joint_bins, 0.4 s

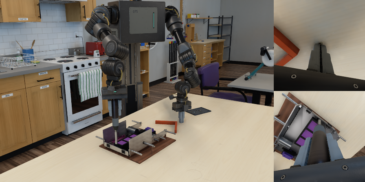R joints 83 31 -124 43 -58 22 -49, 623 -458 203, 0 0 -100, -34 -94 0, 30. L joints 38 -1 -55 44 -59 -54 99, 484 48 12, 0 0 -100, 5 100 0, 2. Torso joints 922. Base. Camera 1646 -928 602, -84 48 -26, 50 87 -2

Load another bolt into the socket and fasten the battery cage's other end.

128 128 128 128 128 128 128 0 128 129 131 133 122 125 132 0 128 128 128 128
